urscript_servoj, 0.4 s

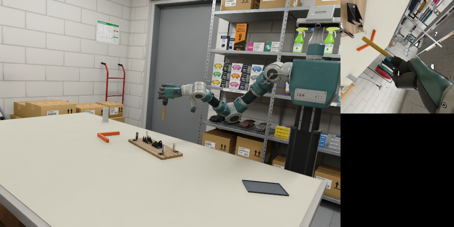R joints -11 39 34 111 -19 -60 -37, 377 -672 270, -18 -98 -9, 98 -17 -9, 0, tips 35 65 102, 20 39 66, 5 38 66, -10 35 60, -23 34 57. Torso joints 701. Base. Camera 1482 225 420, -79 -58 -18, -60 79 9
servoj([-0.1941, 0.6822, 0.5934, 1.9323, -0.3390, -1.0550, -0.6483])
rq_move(255)
set_thumb([0.035, 0.065, 0.102])
set_index([0.020, 0.039, 0.066])
set_middle([0.005, 0.038, 0.066])
set_ring([-0.010, 0.035, 0.060])
set_little([-0.023, 0.034, 0.057])
set_torso([0.701])
set_base([0.000, 0.000, 0.0000])

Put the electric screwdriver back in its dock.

servoj([-0.1933, 0.6836, 0.5957, 1.9299, -0.3322, -1.0549, -0.6488])
rq_move(254)
set_thumb([0.034, 0.065, 0.102])
set_index([0.021, 0.046, 0.057])
set_middle([0.005, 0.045, 0.059])
set_ring([-0.011, 0.044, 0.057])
set_little([-0.022, 0.040, 0.050])
set_base([-0.003, -0.019, -0.0001])
